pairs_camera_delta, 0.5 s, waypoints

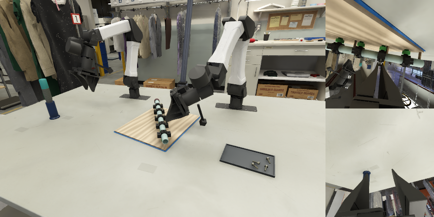R -372 -102 895, -22 97 8, 77 22 -59, 61. L 21 42 684, -88 43 22, -3 41 -91, 8. Camera 381, -4 -91 -41

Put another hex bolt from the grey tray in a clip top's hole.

R: position x=+0 y=+0 z=-1 rotation rx=+0.0 ry=-0.2 rz=+0.0 | L: position x=+0 y=+2 z=+1 rotation rx=-0.3 ry=+0.3 rz=+0.2 grip=-8
